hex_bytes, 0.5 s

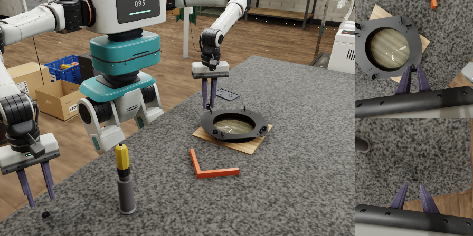R -353 579 607, 0 100 1, -83 0 -56, 38. L 118 551 1081, 0 100 2, -99 1 -14, 17. Base. Camera 1400, 0 49 87, 100 0 0

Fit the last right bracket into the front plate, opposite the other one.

800800800800800800B3C7FC80C89E84384481BE20800800800
